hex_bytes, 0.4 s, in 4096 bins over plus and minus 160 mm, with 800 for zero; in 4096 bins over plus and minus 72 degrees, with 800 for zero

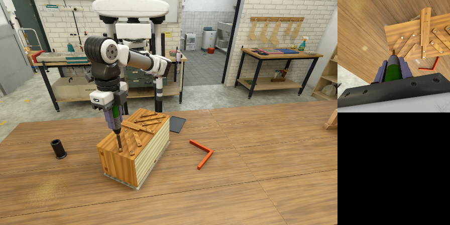R -168 325 449, 0 100 -1, 36 1 93, 31. Base. Camera 1380, 1 54 84, 100 -2 0

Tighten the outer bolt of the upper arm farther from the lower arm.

8077FE7F3800800800FFE800800800
